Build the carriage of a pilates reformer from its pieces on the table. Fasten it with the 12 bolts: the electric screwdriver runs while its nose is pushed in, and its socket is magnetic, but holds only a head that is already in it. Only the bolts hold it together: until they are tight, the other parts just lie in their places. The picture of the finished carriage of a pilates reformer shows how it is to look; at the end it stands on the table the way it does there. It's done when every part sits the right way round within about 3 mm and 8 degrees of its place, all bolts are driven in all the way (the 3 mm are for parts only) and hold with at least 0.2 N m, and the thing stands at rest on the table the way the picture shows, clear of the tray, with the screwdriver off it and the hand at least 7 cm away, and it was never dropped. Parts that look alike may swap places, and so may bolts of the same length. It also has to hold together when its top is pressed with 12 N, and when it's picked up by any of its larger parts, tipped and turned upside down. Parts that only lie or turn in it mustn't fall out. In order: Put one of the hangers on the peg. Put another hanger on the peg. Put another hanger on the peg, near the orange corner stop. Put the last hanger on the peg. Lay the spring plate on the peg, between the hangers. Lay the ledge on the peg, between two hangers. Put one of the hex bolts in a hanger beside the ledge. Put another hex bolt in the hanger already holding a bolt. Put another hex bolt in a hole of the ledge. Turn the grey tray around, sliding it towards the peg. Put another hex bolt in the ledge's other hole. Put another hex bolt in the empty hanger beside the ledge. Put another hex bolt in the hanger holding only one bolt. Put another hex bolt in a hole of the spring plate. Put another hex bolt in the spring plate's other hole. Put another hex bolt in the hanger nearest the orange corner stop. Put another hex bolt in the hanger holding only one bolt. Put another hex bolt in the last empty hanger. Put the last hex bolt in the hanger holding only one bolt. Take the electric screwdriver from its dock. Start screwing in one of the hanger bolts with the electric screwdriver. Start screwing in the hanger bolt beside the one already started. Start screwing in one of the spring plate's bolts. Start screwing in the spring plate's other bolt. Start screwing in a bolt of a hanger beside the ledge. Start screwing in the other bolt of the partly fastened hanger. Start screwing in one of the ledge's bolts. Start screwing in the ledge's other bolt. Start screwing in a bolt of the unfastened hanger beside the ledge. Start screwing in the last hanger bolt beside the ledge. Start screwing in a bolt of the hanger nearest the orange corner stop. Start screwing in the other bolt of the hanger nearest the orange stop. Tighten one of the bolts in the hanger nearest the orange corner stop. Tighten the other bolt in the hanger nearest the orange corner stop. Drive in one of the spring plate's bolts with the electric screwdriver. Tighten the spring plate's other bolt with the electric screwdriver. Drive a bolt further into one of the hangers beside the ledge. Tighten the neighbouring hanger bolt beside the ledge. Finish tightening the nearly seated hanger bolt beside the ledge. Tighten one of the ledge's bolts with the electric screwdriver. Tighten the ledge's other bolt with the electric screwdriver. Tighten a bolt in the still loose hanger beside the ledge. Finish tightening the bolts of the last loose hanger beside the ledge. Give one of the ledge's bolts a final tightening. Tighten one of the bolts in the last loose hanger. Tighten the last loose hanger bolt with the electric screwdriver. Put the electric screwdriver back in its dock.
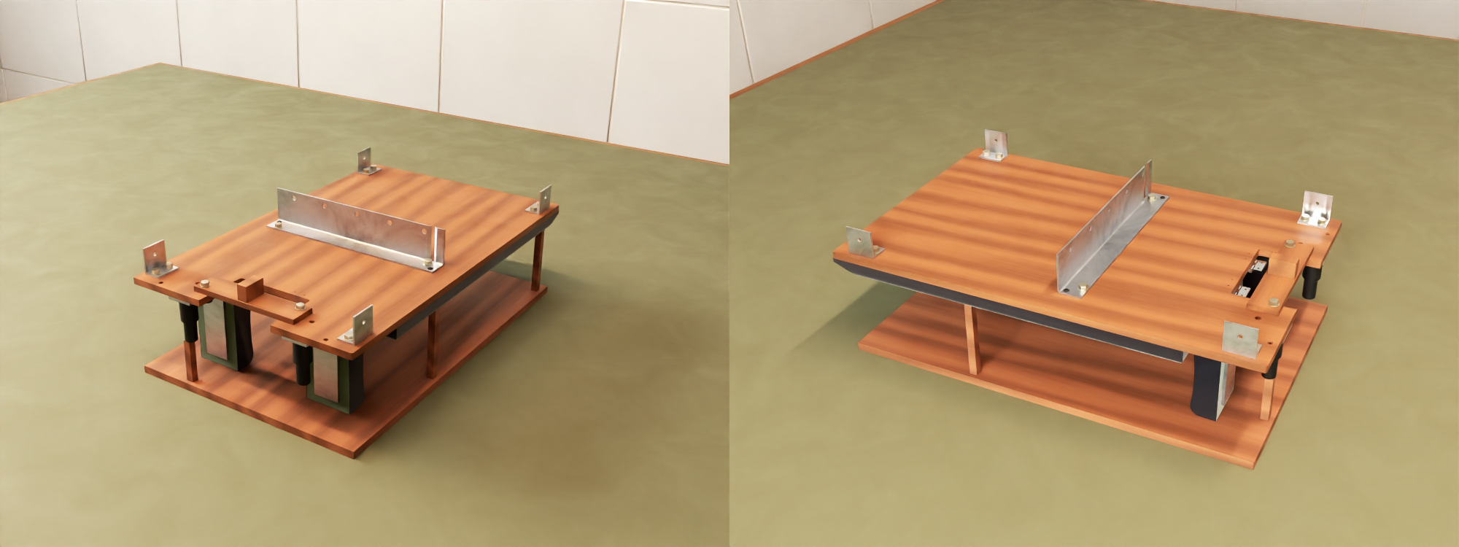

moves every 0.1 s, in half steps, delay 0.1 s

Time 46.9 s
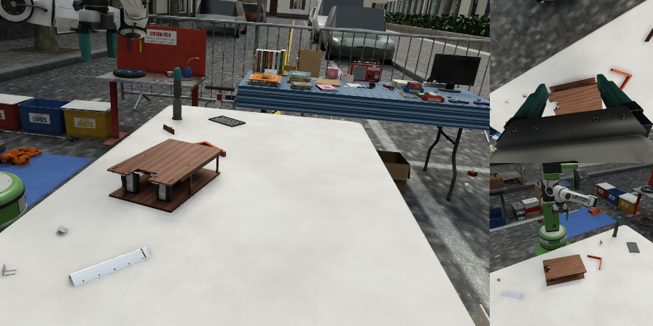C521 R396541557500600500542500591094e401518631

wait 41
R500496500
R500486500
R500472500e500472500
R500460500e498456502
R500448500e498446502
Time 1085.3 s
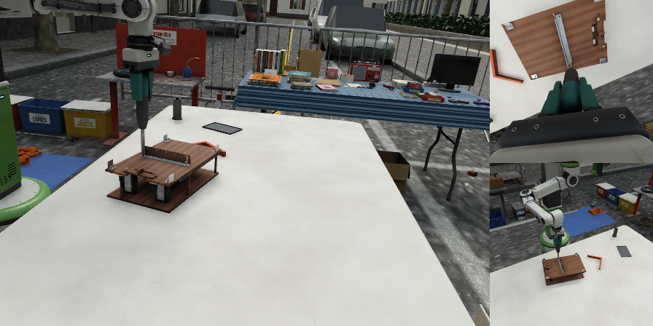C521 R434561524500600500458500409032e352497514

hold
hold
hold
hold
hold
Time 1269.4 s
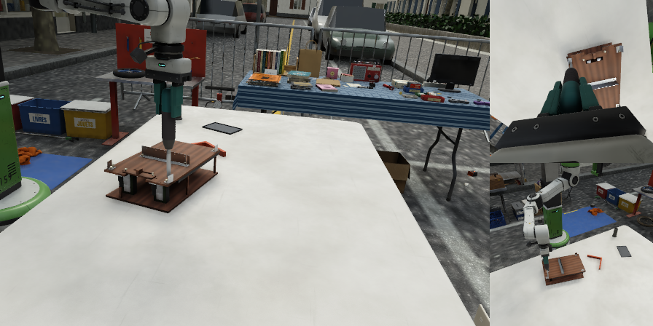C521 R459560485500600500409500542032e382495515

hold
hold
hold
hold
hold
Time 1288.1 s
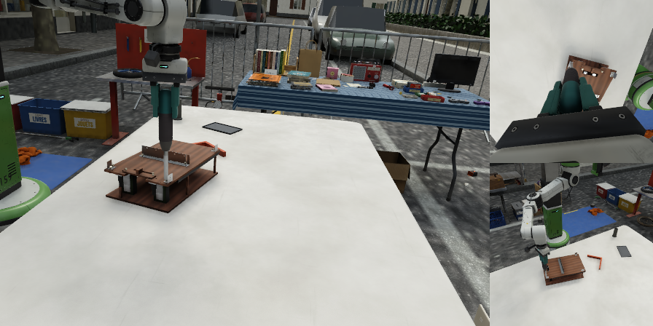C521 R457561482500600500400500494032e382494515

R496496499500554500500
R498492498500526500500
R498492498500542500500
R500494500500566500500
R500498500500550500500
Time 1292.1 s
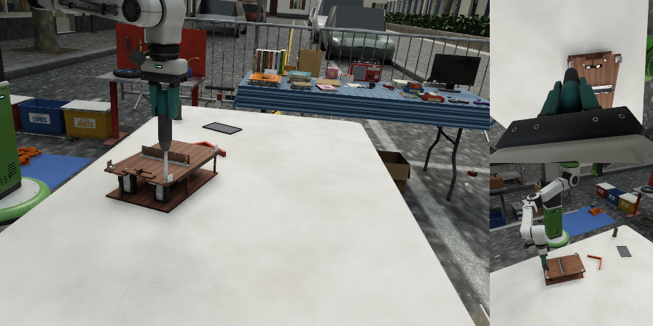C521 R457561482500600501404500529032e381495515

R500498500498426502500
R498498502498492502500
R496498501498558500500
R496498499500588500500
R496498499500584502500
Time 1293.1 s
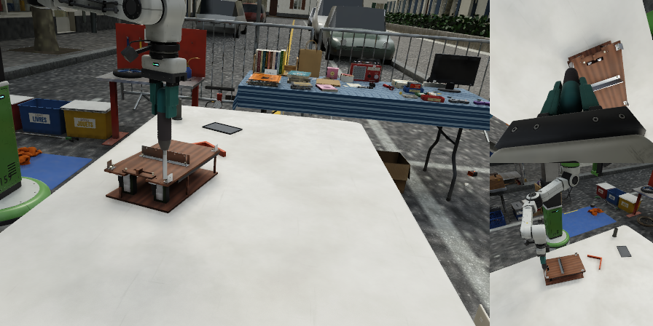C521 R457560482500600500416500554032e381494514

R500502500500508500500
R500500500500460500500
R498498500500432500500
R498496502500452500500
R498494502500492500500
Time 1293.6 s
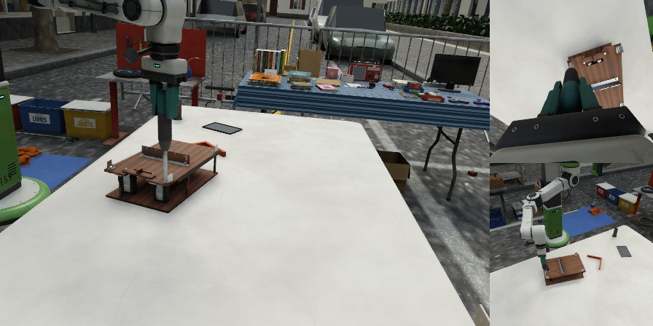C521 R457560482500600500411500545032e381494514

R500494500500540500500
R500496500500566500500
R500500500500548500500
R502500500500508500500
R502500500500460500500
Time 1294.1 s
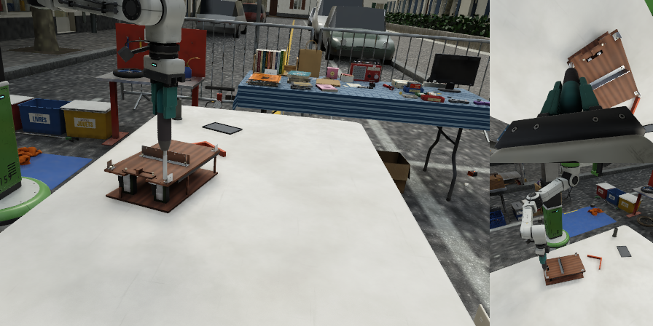C521 R457560482500600500429500570032e381494514

R500498500500434500500
R498498500500452500500
hold
hold
R500498500
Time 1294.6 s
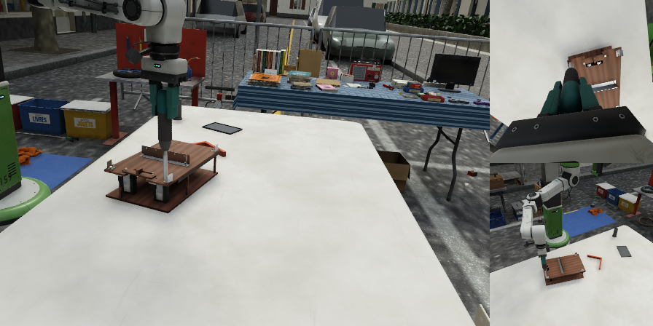C521 R457560482500600500409500542032e381494514

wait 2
R500498500500498500500
R502498502500468500500
R503498505500432500500
R501498504500412500500e498504500
R500496502500412500500
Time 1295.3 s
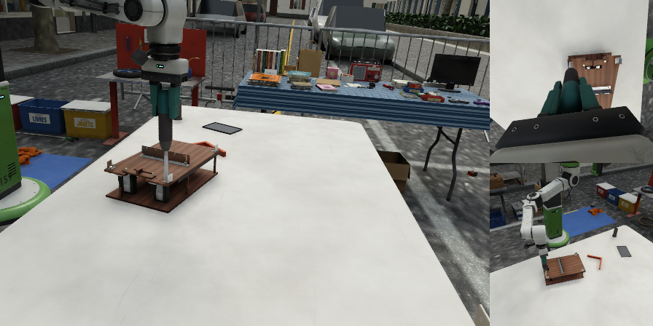C521 R457561482500600500404500527032e382493514

R498496500500470500500
R498496498500544500500
R498498498500584500500
R500498500500590500500
R502496502500562500500
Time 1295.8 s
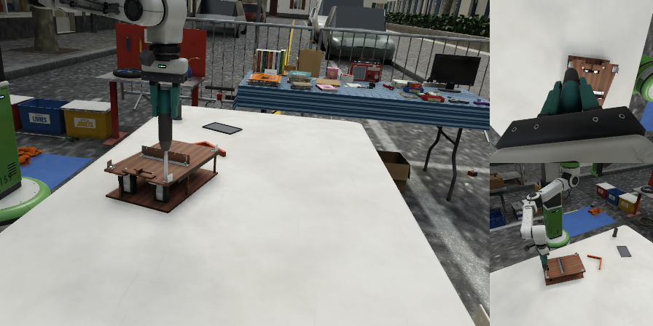C521 R457561482500600500401500516032e382494514

R502492502500526500500
R502492502500534500500
R500496502498566500500
R498500502500556500500
R498502500
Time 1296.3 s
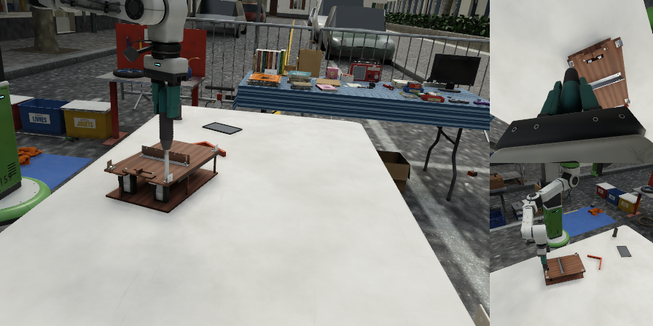C521 R458560483500600500417500556032e381494514

R498502500500474500500
R498500500500434500500
R500494498500444500500
R503492496
R502492500498526500500
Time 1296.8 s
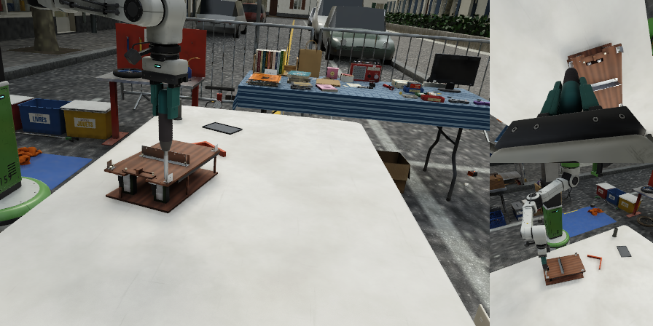C521 R457561483500600501412500547032e381494514

R500494502500566500500
R498498502500556500500
R500502502
R500502500500474500500
R500500500500434500500
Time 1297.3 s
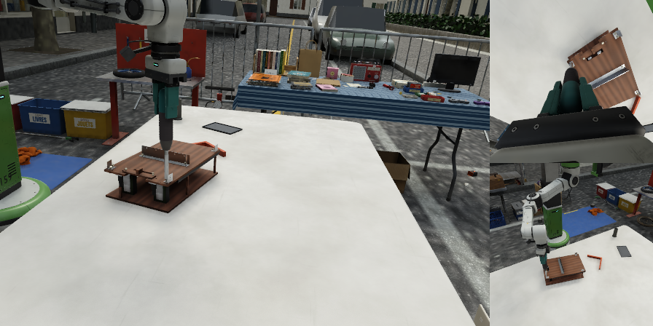C521 R457560483500600500429500570032e381494514

R498498500500444500500
R500498500500476500500
hold
hold
hold
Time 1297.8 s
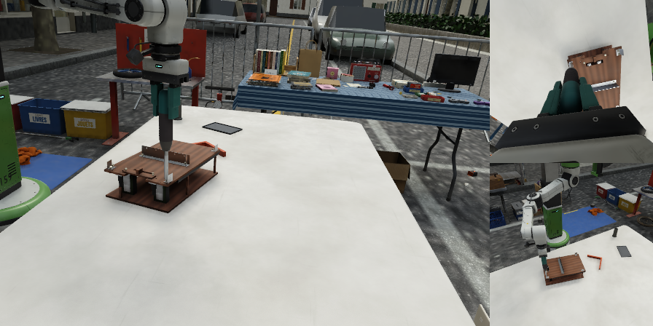C521 R457561483500600500409500542032e382494514

hold
hold
hold
R498498500
hold
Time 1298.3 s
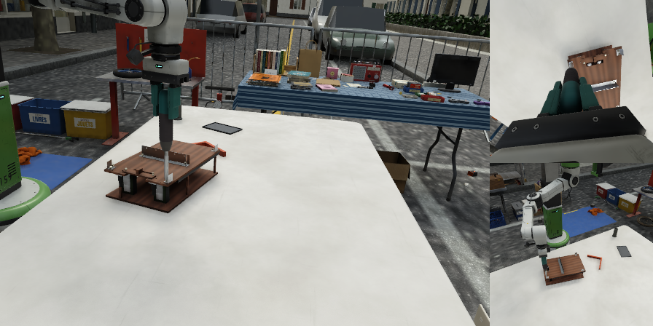C521 R457561483500600500409500542032e382494514

hold
hold
hold
hold
hold
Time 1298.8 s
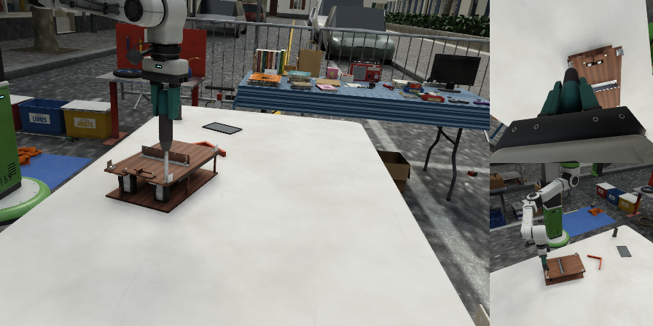C521 R457561483500600500409500542032e381494514

hold
hold
hold
R500500500
hold
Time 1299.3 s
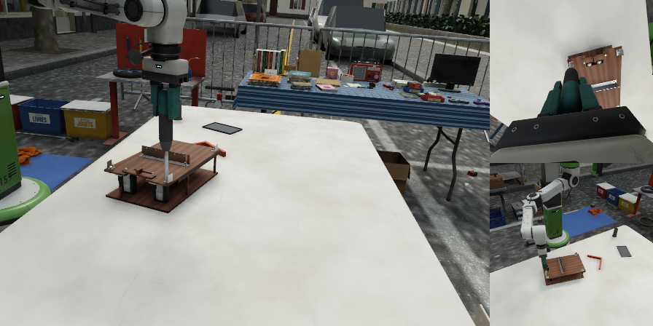C521 R457561483500600500409500542032e381494514

hold
R498500502
R496500499
hold
hold
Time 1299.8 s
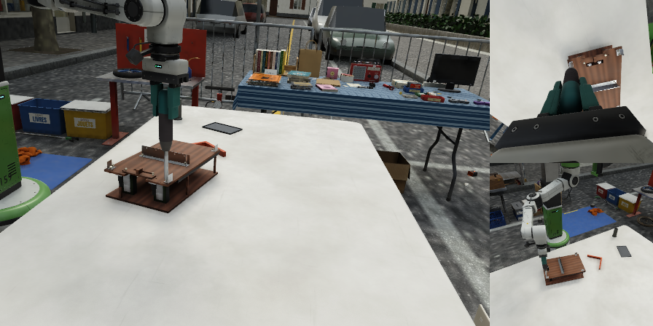C521 R457561483500600500409500542032e381494514

R498498498
R500498498
hold
R502498500
hold
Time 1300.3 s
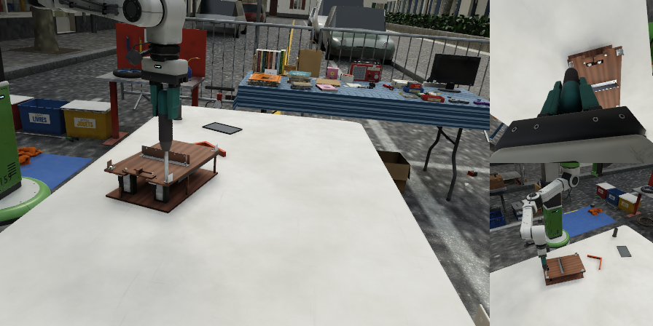C521 R457561482500600501409500542032e382494514

hold
hold
hold
R500498500
hold
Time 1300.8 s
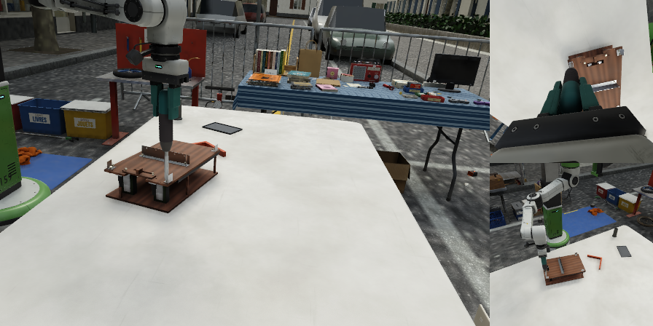C521 R458561482500600501409500542032e382494514

hold
hold
hold
R498498500
R496498501
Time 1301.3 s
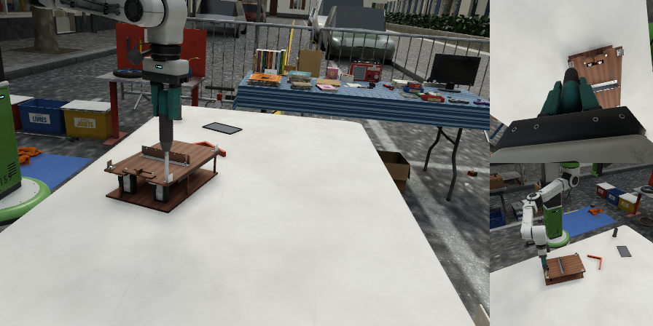C521 R458561482500600500409500542032e382494514

R493498503
hold
hold
hold
hold
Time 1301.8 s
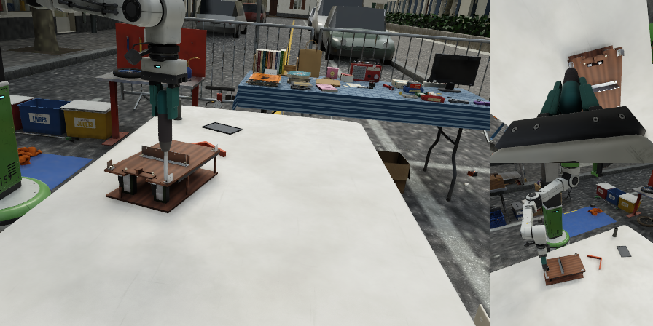C521 R457561482501600500409501542032e380494514

hold
hold
hold
hold
R495498503
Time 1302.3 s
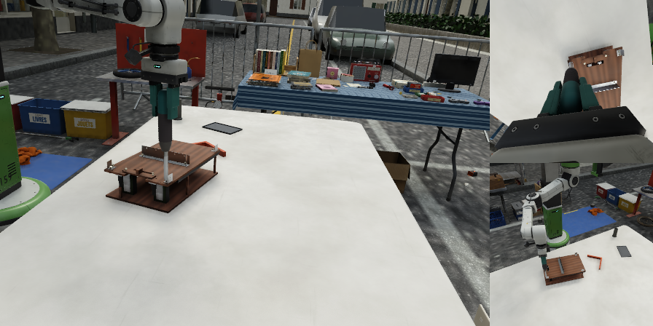C521 R457561482501600500409501542032e380494514

hold
hold
hold
hold
hold
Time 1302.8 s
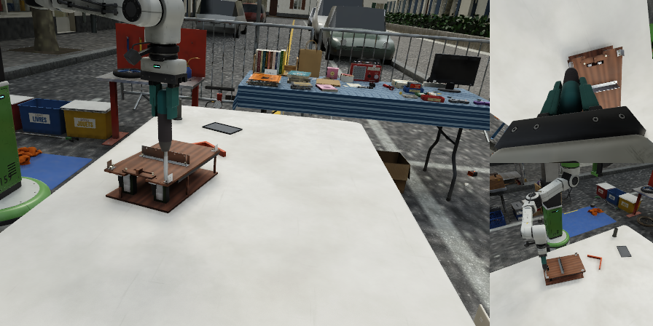C521 R457561483501600499409502542032e380494514

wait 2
R498498502
R502498500
hold
R502498500
hold
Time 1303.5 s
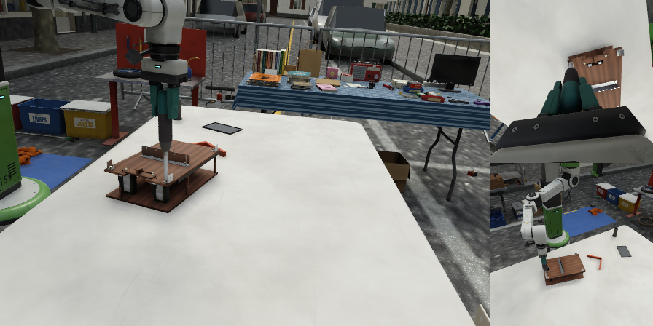C521 R457561482500600500409501542032e381494514

hold
hold
hold
hold
hold
hold
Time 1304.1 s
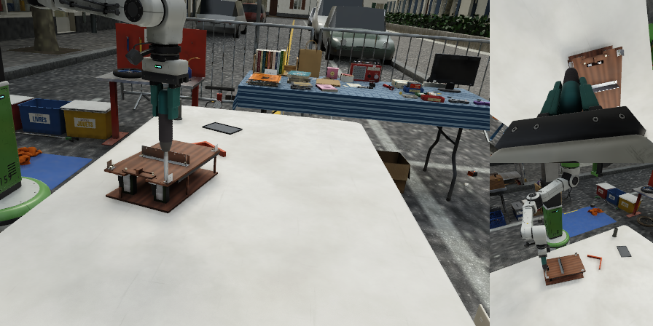C521 R457561482500600500409500542032e381494514

R500500500
R500506500
R500510500
R500510502
hold
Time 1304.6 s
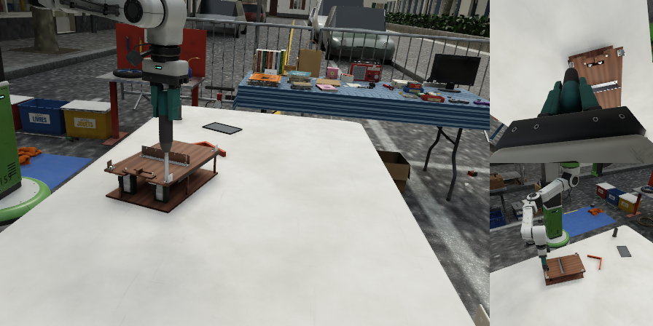C521 R457562482500600500409500542032e382494514

hold
hold
R498500500
R498494500
hold
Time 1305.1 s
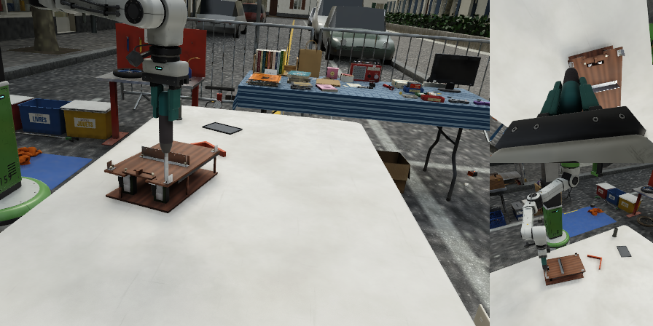C521 R457562482500600500409500542032e382494514

R498500502
R500504500
R500510500
R500510500
hold
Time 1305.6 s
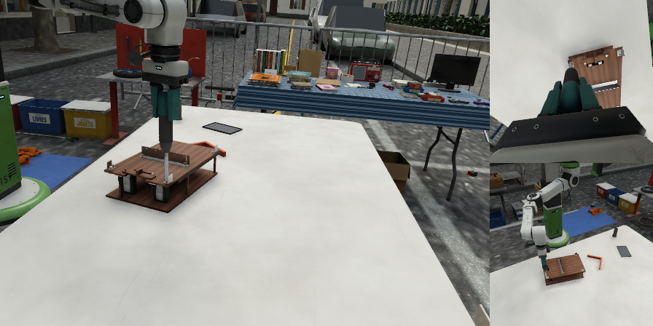C521 R457562482500600500409500542032e382494514

hold
hold
R500498500
R500494500
hold
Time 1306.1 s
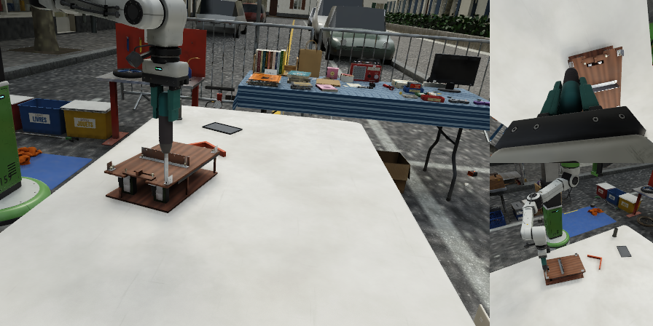C521 R457562482500600500409500542032e382494514

hold
R498504500
R498510500
R498510502
hold
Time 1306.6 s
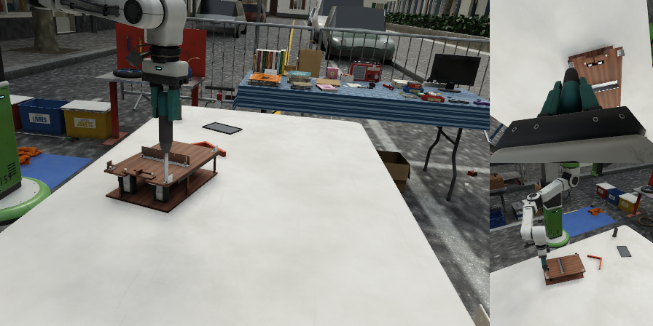C521 R457562482500600500409500542032e382494514

hold
hold
R500500500
R500494500
R500494500
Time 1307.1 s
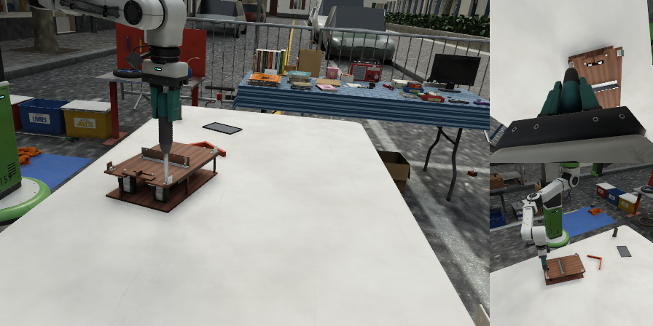C521 R457562482500600500409500542032e382494514

hold
hold
hold
hold
hold
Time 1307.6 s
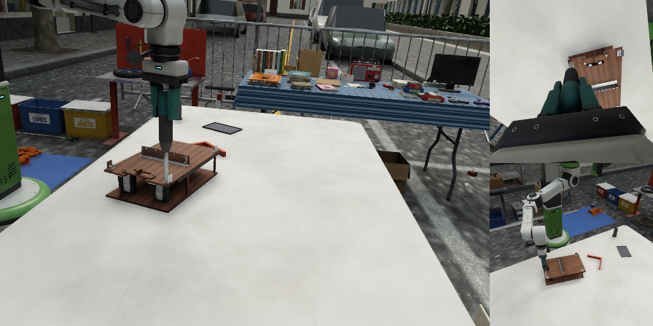C521 R457561482500600500409500542032e382494514

hold
hold
hold
hold
hold
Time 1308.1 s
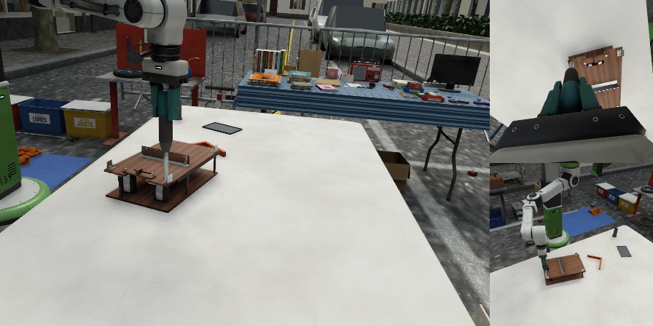C521 R457561482500600500409500542032e382494514

hold
hold
hold
hold
hold
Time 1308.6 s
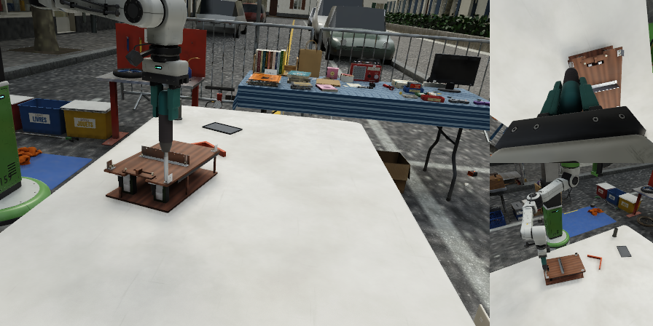C521 R457561482500600500409500542032e382494514

hold
hold
hold
hold
hold
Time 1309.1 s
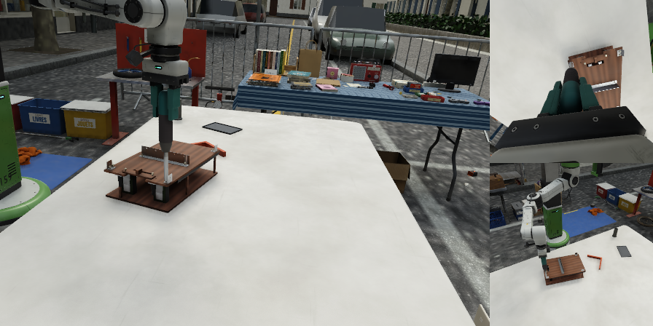C521 R457561482500600500409500542032e382494514

hold
hold
hold
hold
hold
